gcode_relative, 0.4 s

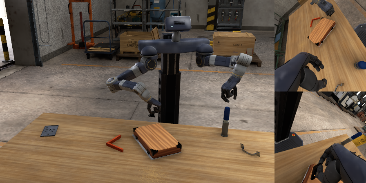R 340 -219 123, 0 0 -100, -24 97 0, 0, tips 17 38 106, 19 50 108, 6 44 67, -10 42 59, -21 40 54. L 613 179 320, 4 30 -95, 4 95 30, 29, tips 15 -25 124, 24 -68 126, 7 -69 125, -10 -40 66, -21 -39 60. Base. Camera 2039 -572 946, -93 13 -35, 14 99 -1

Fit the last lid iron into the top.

T1 G91 G1 X-14.0 Y-3.2 Z-39.4 A0.3 B-0.4 C0.0 S0.0
T2 G91 G1 X0.0 Y0.0 Z0.0 A0.0 B0.0 C0.0 S28.5
